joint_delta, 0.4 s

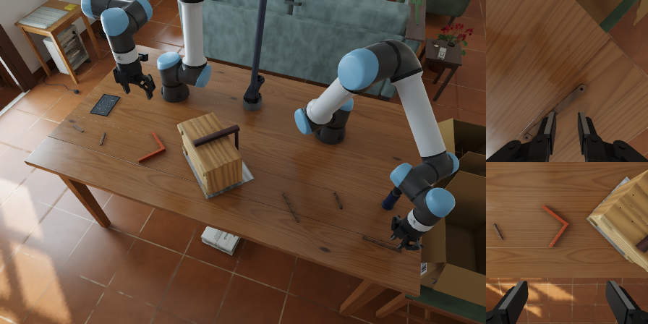R joints 0 -9 92 83 90 0, 484 -284 388, 0 0 -100, 0 100 0, 85. L joints -47 25 103 126 87 -95, 566 751 72, 3 -5 -100, 74 67 -1, 26. Camera 1204 376 1169, -57 -20 -80, -34 94 0

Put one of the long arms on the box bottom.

L496509491495501321500
